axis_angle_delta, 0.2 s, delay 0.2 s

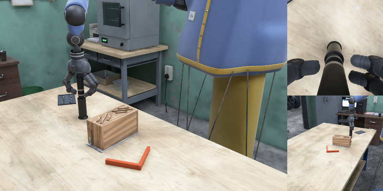R 703 -123 123, -2 -2 -100, -74 67 0, 48, tips 0 -36 159, 15 34 160, -15 34 160. Base. Camera 939 1100 593, -39 -85 -37, -91 41 0

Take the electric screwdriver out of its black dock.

position: 0.0 -0.1 -0.2; rotation: 0.72 -0.69 -0.07 0.1; gripper: 4.8; thumb: 0.0 0.0 0.0; index: 0.0 -0.1 0.0; middle: 0.0 0.0 0.0
base: 0.0 0.0 0.0
